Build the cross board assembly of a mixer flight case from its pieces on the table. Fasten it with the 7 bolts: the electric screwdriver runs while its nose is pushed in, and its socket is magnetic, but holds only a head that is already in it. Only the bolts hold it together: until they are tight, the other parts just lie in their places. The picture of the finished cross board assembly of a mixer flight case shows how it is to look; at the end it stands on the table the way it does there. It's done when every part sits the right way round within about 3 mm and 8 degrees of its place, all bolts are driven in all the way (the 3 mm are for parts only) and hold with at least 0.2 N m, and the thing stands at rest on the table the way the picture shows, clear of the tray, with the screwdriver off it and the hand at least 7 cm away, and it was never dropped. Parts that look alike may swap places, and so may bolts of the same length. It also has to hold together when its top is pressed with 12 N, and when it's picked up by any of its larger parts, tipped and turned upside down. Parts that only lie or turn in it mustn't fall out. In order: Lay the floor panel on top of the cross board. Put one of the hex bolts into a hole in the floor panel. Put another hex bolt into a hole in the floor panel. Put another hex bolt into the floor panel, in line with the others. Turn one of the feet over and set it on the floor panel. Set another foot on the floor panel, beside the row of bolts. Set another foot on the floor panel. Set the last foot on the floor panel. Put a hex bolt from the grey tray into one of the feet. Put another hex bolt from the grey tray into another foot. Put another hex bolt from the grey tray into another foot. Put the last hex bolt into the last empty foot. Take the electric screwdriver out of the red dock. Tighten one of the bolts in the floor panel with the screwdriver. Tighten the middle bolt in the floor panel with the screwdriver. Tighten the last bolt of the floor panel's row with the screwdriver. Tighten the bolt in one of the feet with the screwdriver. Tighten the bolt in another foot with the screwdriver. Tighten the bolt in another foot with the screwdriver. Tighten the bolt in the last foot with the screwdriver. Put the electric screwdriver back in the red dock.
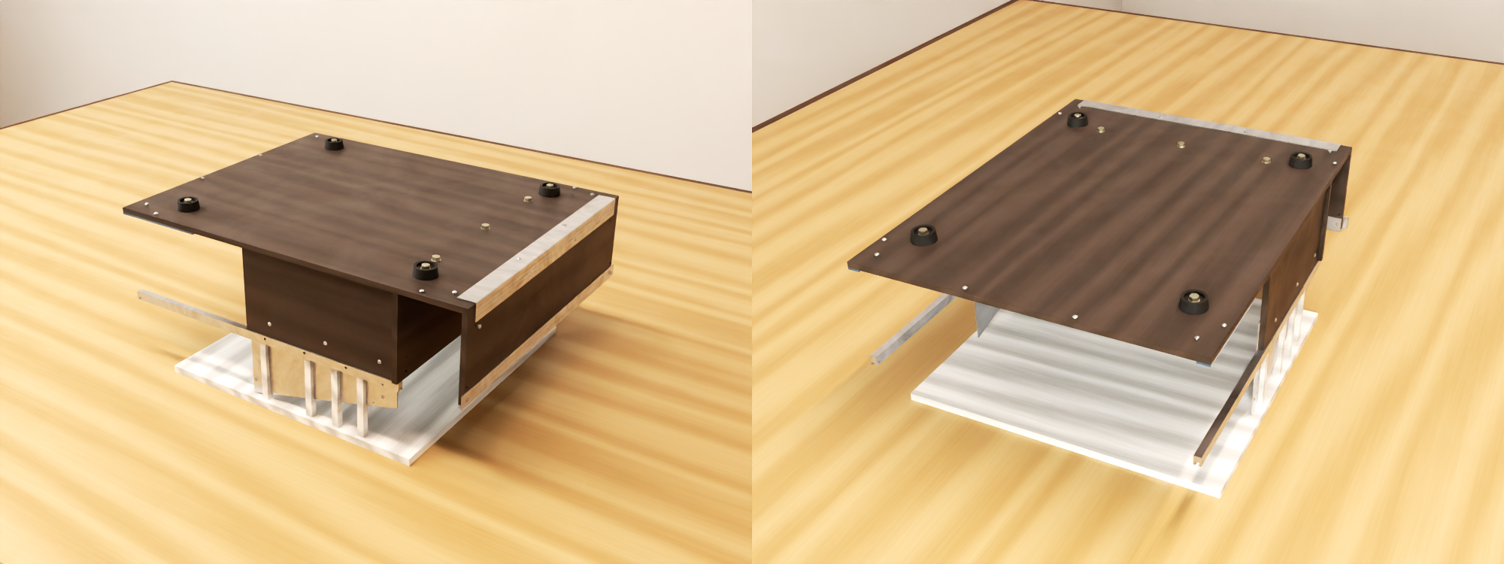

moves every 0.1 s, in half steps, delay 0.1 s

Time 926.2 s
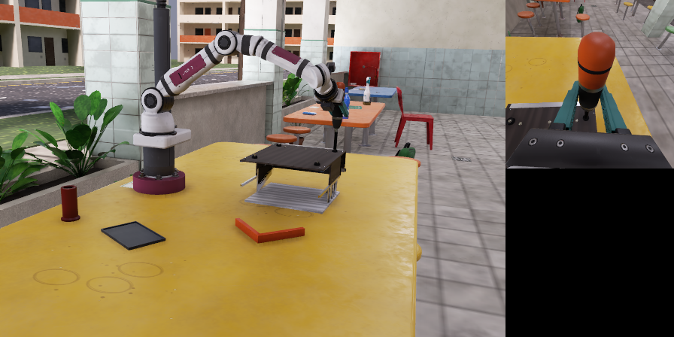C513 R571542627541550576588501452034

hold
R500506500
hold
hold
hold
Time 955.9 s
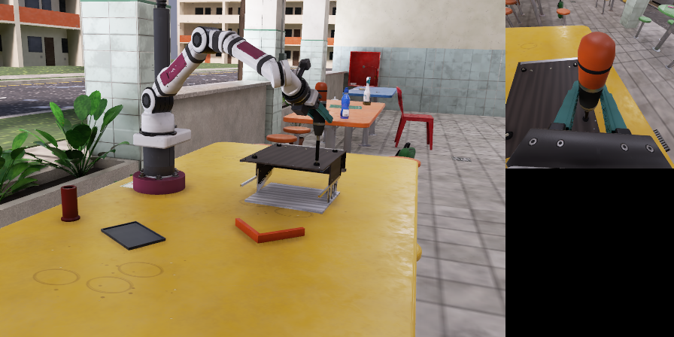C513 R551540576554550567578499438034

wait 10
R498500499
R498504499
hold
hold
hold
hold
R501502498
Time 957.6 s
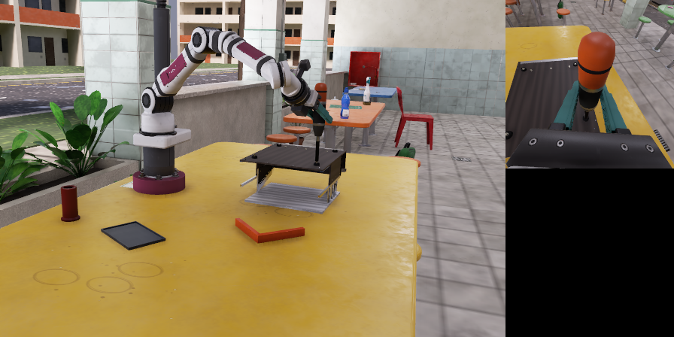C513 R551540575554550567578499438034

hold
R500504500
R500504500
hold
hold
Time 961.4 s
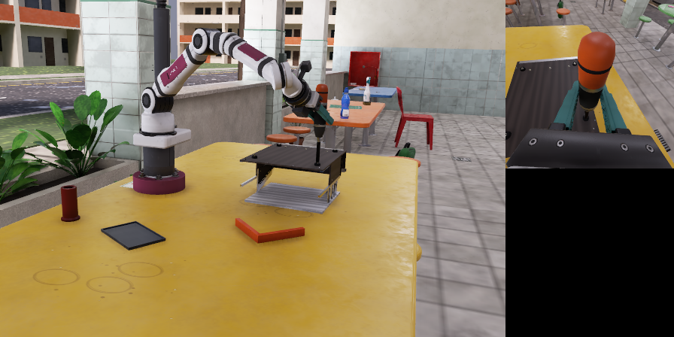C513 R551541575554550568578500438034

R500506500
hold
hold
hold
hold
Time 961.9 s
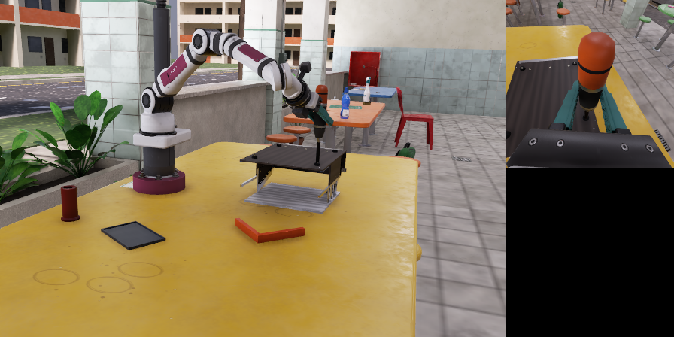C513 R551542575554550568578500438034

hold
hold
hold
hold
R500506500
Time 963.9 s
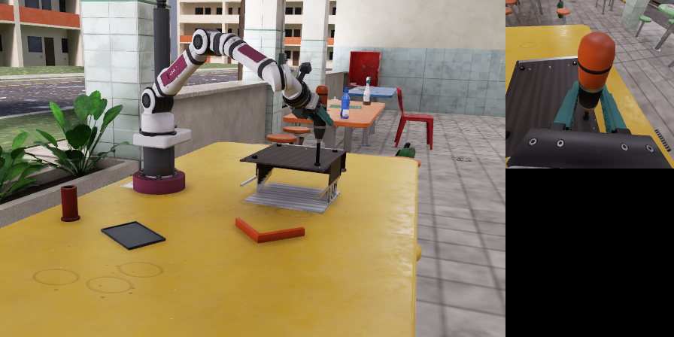C513 R551542575554550568578500438034

hold
hold
hold
hold
hold
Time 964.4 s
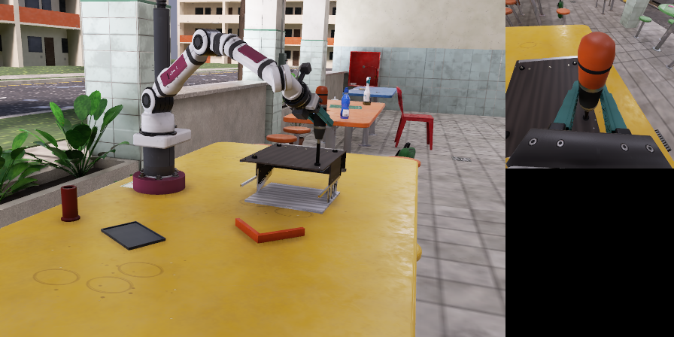C513 R551542575554550568578500438034

hold
hold
R500504500
hold
hold
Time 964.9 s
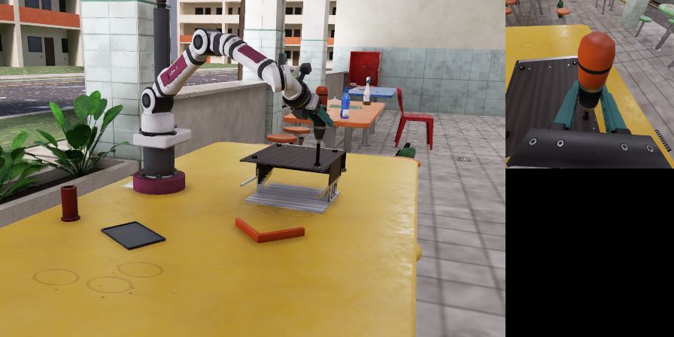C513 R551542575554550568578500438034

R500504500
hold
hold
R500504500
hold
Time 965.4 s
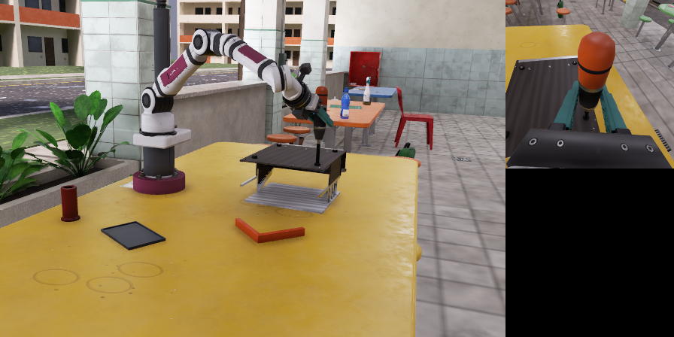C513 R551543575554550568578500438034

R500506500
hold
hold
hold
hold
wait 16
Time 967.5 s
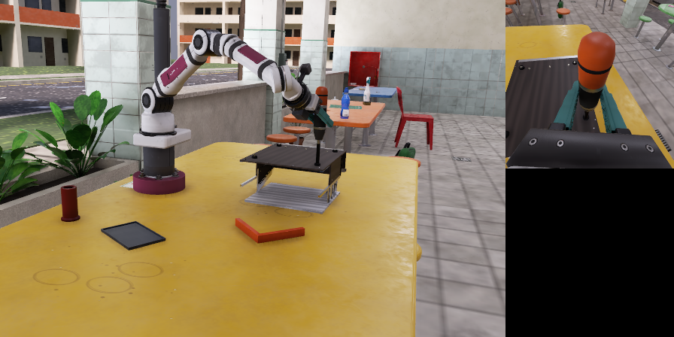C513 R551543575554550568578500438034

hold
hold
hold
hold
hold
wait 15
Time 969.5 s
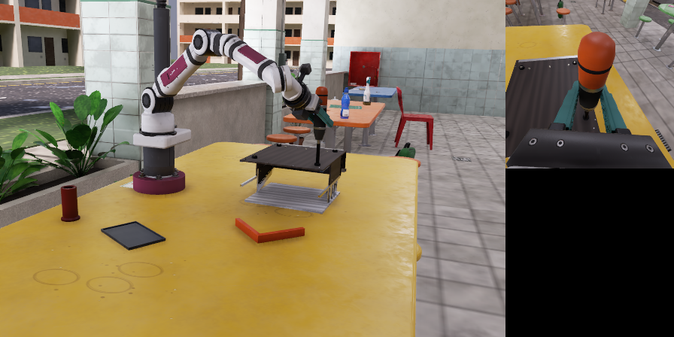C513 R551543575554550568578500438034

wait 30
R500500500
R500498500
R496498502497500498500
R491500506493500492500
R487500508490500487500
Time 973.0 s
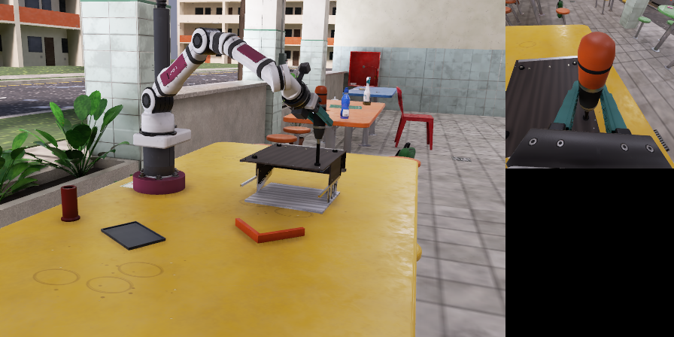C513 R550542576556550566578496437034

R484500508489500484500
R480500510488498483500
R479502511485498484500
R480502513486498485500
R482504511486498485500
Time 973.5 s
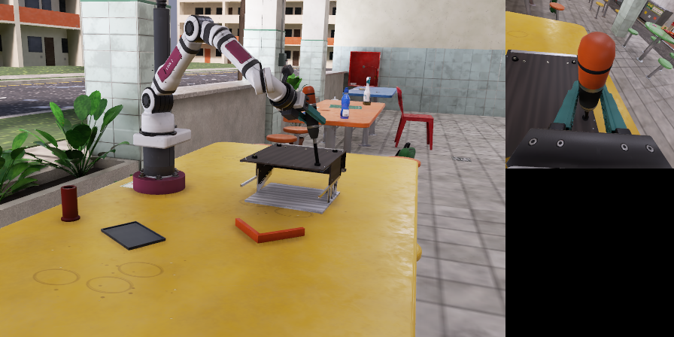C513 R546542578564547561575478438034

R483504509487498488500
R487502508490498490500
R489500504492498494500
R495498504
R500488500500500503500
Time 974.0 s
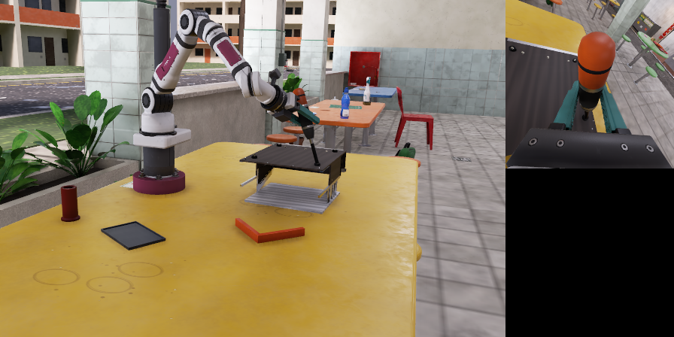C513 R543543581568545558573465442034

R505480496504500505500
R510472493507500510500
R510470490510500513500
R497478498508502509500
R480490507506504505500
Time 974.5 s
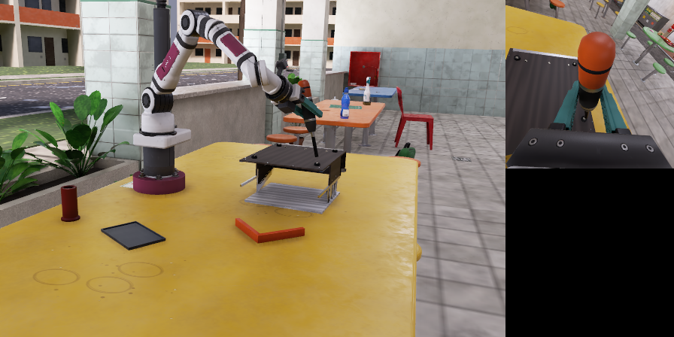C513 R544538579564547560576474440034

R459494517505506506500
R443496522507508510500
R428496526509510512500
R417496530512508514500
R413496532512508514500
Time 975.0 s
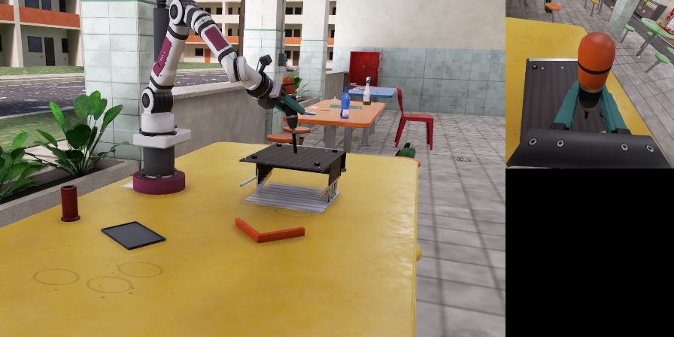C513 R530537585566548558571484432034

R416498531511508516500
R425500529509508514500
R436498524509506512500
R454498518508504509500
R469500514505502506500
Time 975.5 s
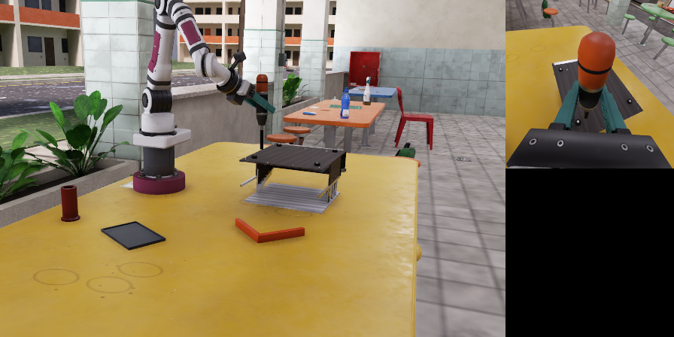C513 R511536592566550557566497425034

R484502508
R494502501502500501500
R500502500
R500502500
hold
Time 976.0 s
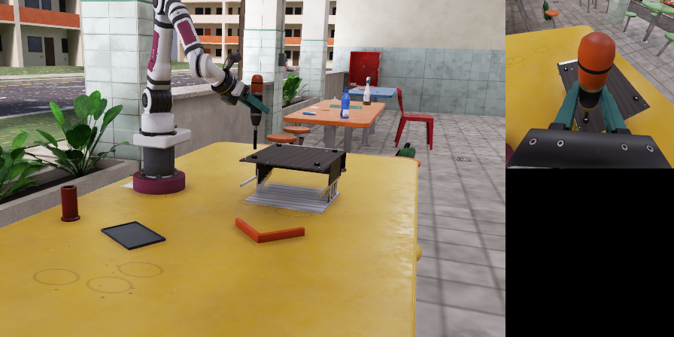C513 R508537593565550557566501425034

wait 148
R498500499
R500506497
R500512497
R500510497
R500506500
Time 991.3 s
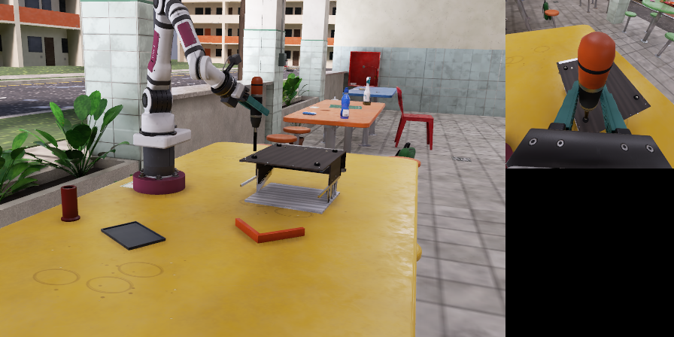C513 R508539593565550557566501425034

R500504500
hold
hold
R500500500
hold
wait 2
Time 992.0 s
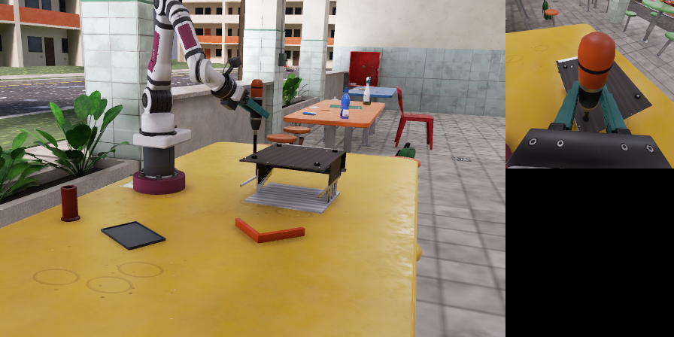C513 R508540593565550557566500425034

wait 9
R498500499
R498502499
hold
hold
R498500499
hold
hold
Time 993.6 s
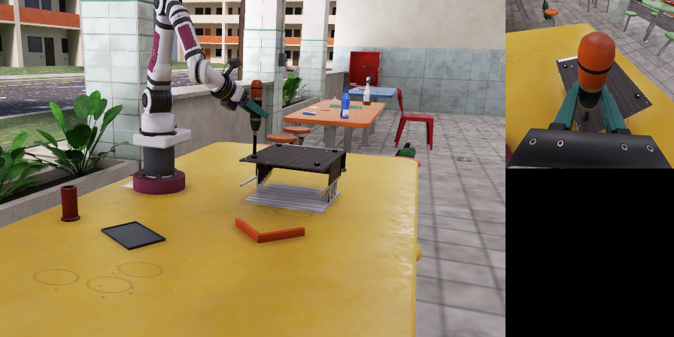C513 R508540592565550557566500425034

hold
hold
hold
hold
hold
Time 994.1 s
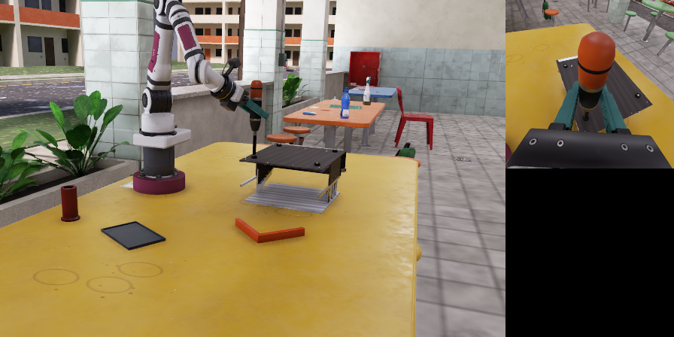C513 R508541592565550557566501425034

hold
hold
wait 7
R500502500
R500504500
R498504499
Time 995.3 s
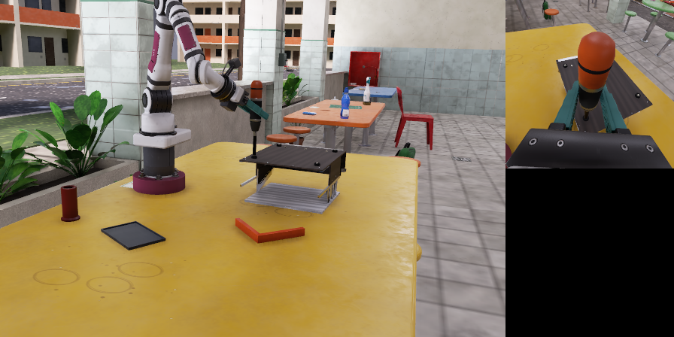C513 R508541592565550557566501425034

hold
R500504500
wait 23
R500504500
R500506500
R500506500
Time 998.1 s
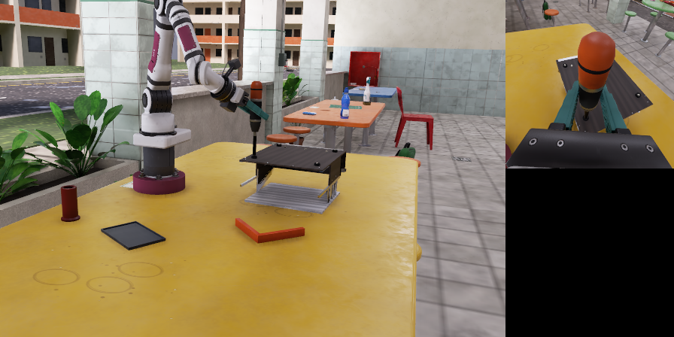C513 R508541592565550557566501425034

hold
hold
hold
hold
R500506500
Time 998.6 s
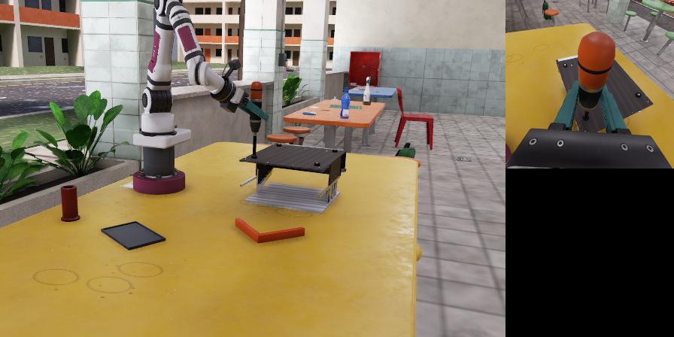C513 R508542592565550557566501425034

hold
hold
hold
hold
hold
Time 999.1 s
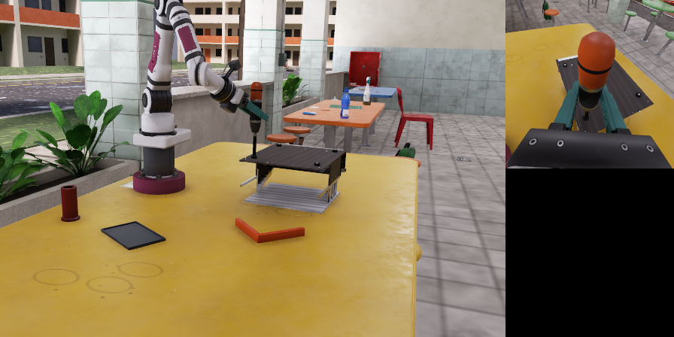C513 R508542592565550557566501425034

hold
hold
R500504500
hold
hold
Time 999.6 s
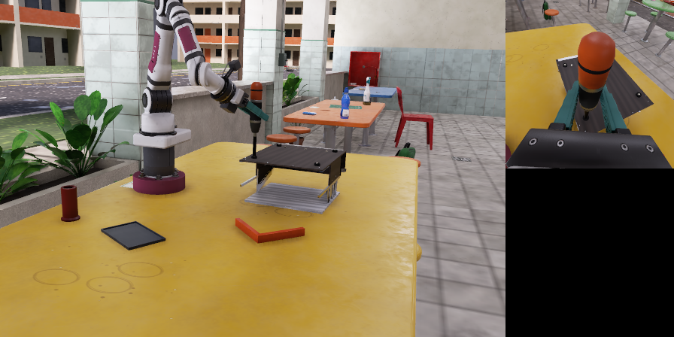C513 R508542592565550557566501425034

R500504500
hold
hold
R500504500
hold
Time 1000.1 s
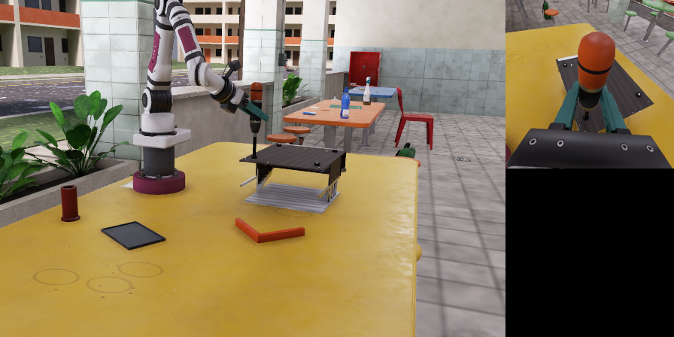C513 R508542592565550557566501425034

hold
R500504500
hold
hold
R500504500
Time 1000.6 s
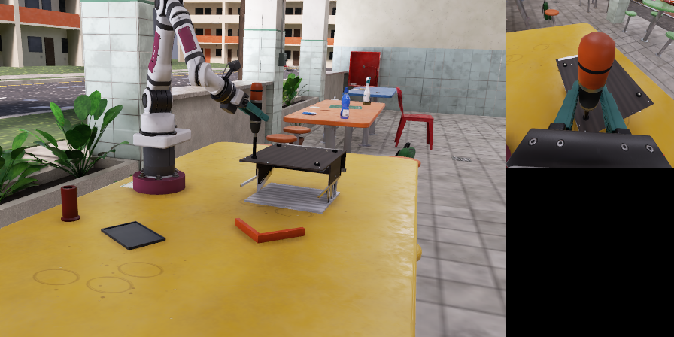C513 R508542592565550557566501425034

hold
R500504500
hold
R500504500
hold
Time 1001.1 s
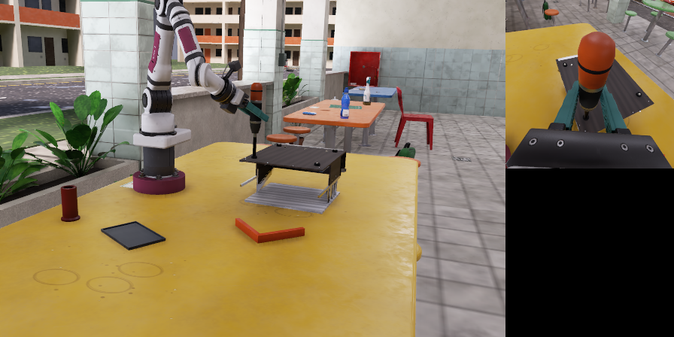C513 R508542592565550557566501425034

R500504500
hold
R500504500
hold
R500504500
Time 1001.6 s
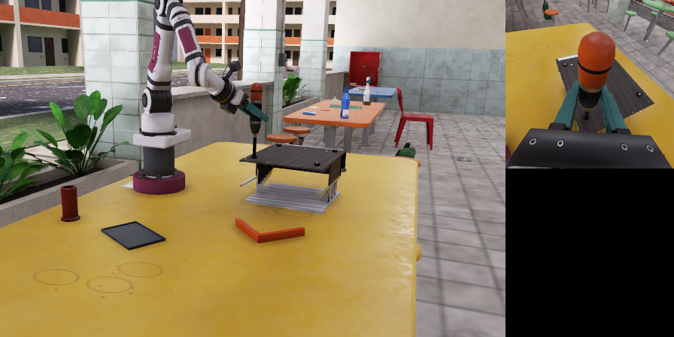C513 R508543592565550557566501425034

hold
hold
R500504500
hold
hold
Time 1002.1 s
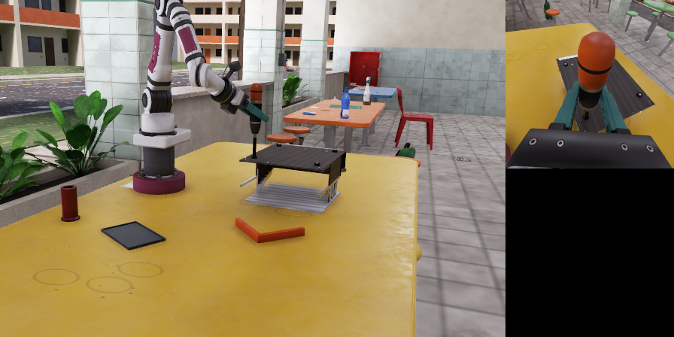C513 R508543592564550558567501425034

hold
hold
hold
hold
hold
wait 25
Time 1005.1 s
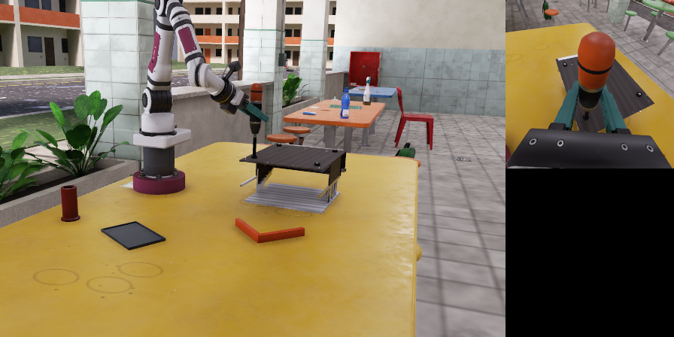C513 R508543592565550557566501425034

hold
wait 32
R500502500
R498498499
R501498496500500503500
R505500494505500506500
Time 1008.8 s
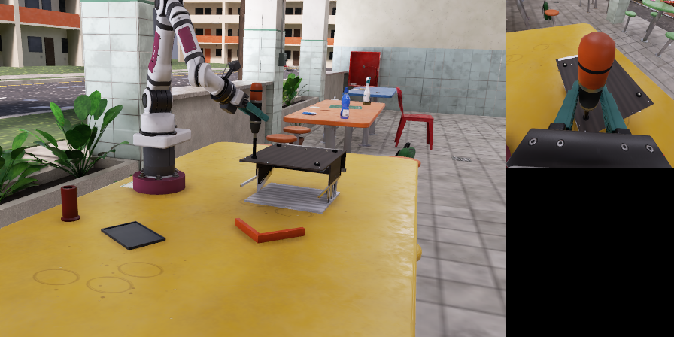C513 R508542592565550558566502425034

R508502489509500512500
R512502484512502514500
R513502482515502514500
R515502484515500514500
R515504484515500514500
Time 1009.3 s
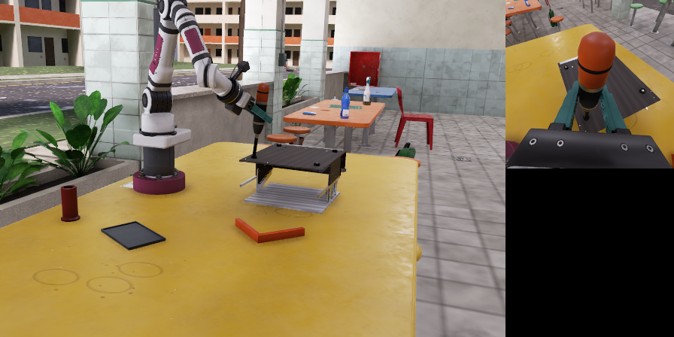C513 R511542589559549564565518426034

R515504484513502512500
R514504485513502510500
R512504487511502508500
R507500490508502506500
R504496495503502502500
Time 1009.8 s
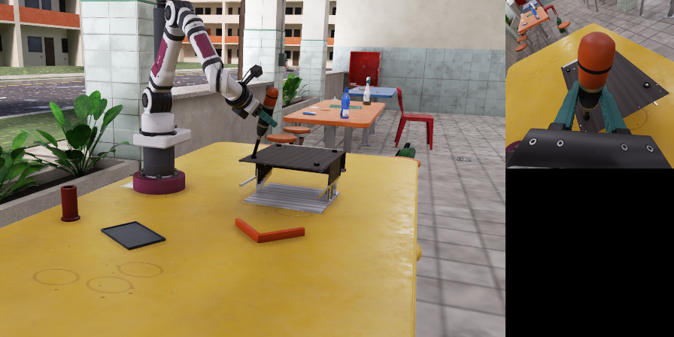C513 R514544585553548570562535430034

R501488498500502497500
R498480503496502495500
R493472510493500492500
R489468512488498489500
R482470507488500489500
